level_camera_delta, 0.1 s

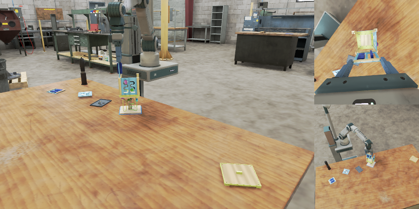R -192 185 1166, 0 100 0, 9 0 -100, 84. Base. Camera 1231, 0 35 94, 100 0 0

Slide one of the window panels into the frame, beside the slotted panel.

R500503500500500500491 B500500500
